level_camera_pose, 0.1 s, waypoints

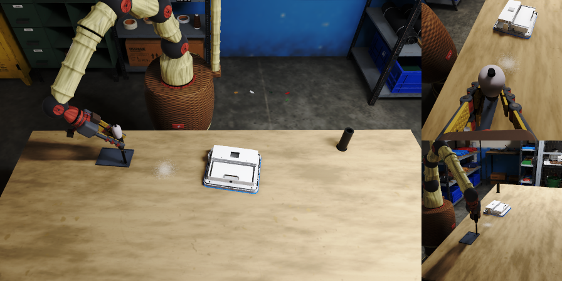R -364 978 866, 59 79 15, 26 -1 -96, 29. Base. Camera 1893, 0 75 66, 100 0 0
R409745467559579515526499404029 B500500500

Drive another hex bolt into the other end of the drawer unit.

R408745466559579520533499406000 B500499500
